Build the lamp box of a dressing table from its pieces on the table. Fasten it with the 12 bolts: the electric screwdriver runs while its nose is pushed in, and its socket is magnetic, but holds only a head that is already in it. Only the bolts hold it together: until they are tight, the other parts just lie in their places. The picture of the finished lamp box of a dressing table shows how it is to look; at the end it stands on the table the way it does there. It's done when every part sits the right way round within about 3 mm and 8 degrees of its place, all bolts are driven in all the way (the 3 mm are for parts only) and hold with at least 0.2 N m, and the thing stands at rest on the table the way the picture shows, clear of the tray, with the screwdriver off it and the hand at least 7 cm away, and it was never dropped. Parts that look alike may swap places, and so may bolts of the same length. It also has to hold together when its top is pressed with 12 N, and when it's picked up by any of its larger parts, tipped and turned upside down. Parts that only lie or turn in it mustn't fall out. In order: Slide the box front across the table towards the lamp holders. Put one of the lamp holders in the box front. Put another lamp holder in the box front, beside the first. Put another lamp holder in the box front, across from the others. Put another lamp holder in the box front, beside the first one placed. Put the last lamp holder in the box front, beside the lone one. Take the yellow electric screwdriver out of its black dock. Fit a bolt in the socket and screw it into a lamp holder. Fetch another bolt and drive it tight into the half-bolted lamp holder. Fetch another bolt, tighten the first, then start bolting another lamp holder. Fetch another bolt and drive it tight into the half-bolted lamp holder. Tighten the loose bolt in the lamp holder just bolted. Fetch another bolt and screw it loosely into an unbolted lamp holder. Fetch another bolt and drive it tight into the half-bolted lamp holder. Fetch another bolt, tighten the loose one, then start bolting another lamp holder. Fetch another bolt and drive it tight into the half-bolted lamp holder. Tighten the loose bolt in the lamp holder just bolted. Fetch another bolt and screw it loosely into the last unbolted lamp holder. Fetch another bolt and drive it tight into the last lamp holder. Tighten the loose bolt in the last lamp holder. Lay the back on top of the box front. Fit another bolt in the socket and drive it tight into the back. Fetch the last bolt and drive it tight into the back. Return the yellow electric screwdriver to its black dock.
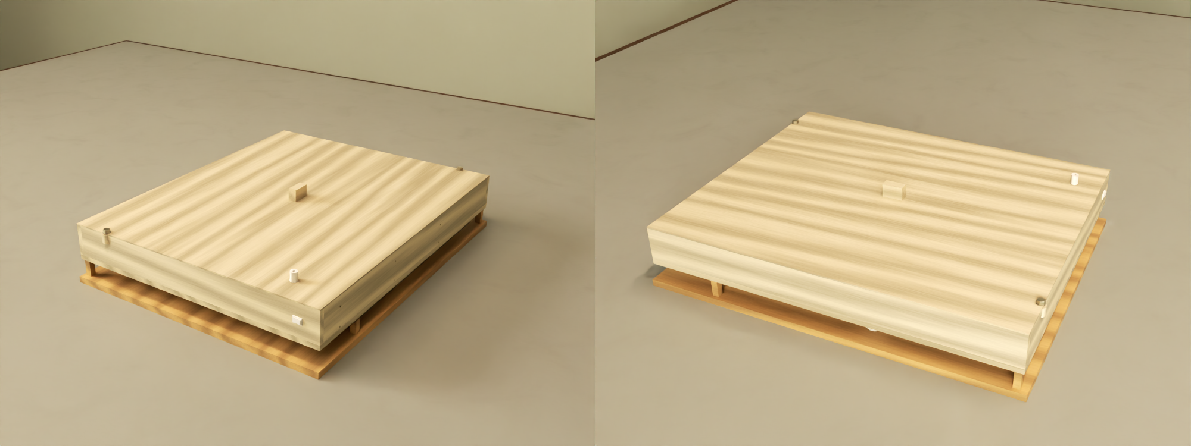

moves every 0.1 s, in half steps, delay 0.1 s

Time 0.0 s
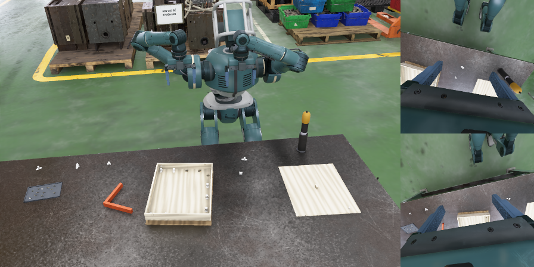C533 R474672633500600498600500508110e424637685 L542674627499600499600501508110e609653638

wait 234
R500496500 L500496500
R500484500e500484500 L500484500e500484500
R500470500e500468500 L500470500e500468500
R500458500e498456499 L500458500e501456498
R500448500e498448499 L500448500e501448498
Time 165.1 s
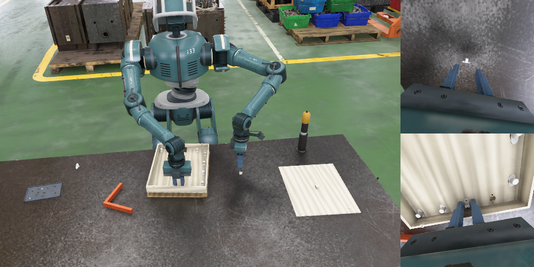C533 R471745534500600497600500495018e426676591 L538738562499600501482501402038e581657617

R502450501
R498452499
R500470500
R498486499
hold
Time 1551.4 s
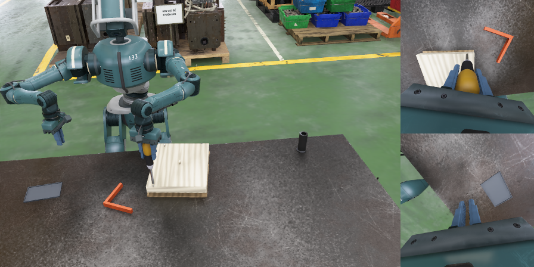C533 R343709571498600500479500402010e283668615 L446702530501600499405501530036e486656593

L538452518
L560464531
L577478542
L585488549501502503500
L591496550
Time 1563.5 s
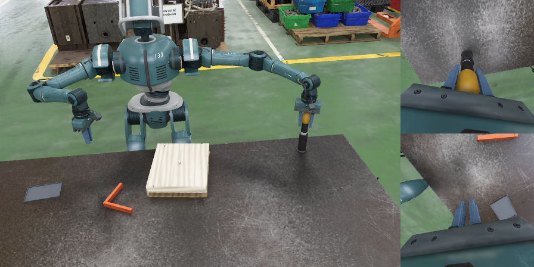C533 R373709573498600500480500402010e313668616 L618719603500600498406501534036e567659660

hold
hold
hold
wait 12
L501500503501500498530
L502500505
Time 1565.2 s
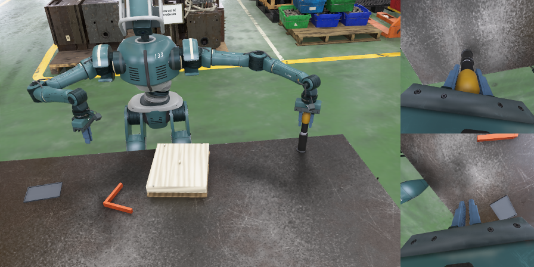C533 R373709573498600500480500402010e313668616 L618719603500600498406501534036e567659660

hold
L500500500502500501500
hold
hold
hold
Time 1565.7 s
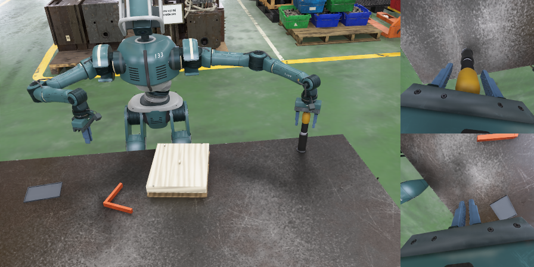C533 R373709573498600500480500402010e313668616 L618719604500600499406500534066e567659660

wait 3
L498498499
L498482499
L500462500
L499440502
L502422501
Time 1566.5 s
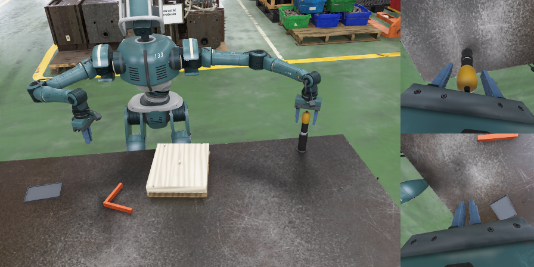C533 R373709573498600500480500402010e313668616 L618713604500600499406500534066e567658660

L502416501
L500420500
L500438500
L500458500
L502478501
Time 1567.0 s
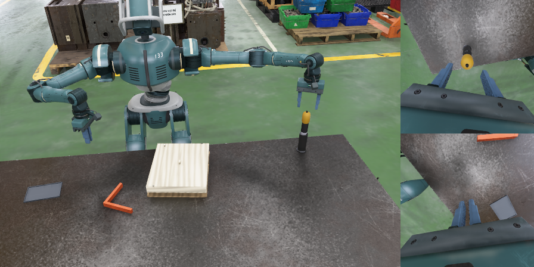C533 R373709573498600500480500402010e313668616 L618693604500600499406501534066e567655658

L502492501
hold
hold
L500500500
hold
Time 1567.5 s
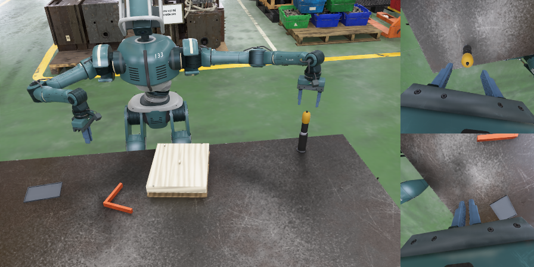C533 R373709573498600500480500402010e313668616 L618691604500600499406500534066e566654657

hold
hold
hold
hold
hold
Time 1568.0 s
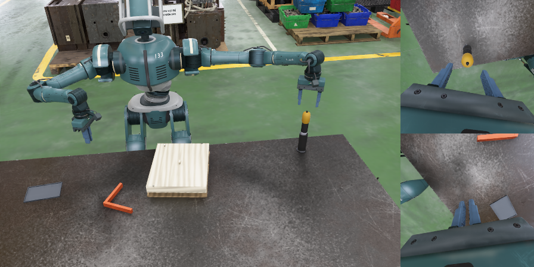C533 R373709573498600500480500402010e313668616 L618691604500600499406500534066e566654657

done
